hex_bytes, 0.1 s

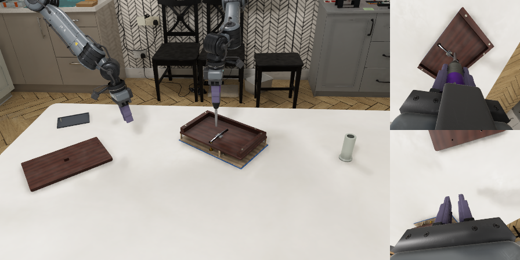R -300 679 1163, 18 98 -7, -51 15 85, 20. L 54 604 1169, 0 100 0, 15 0 99, 35. Base. Camera 812, -3 54 84, 100 5 0

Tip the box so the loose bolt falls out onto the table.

7EE8F18207967B2785D8681E8D47CF800800800BBC800800800
